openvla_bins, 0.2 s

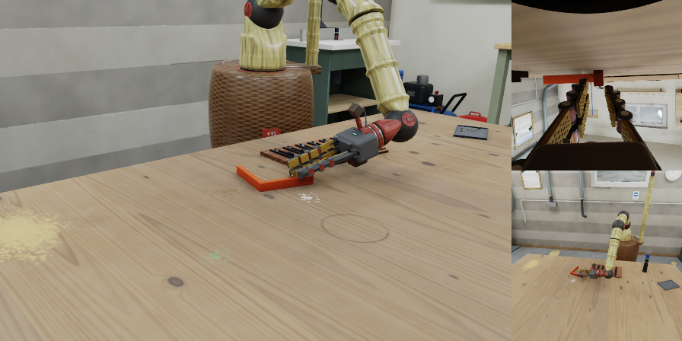R 100 -3 1122, -88 38 -30, 42 30 -86, 26. Base. Camera 389, 2 -95 -32

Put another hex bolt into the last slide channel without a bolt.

128 128 128 128 128 128 26 128 128 128
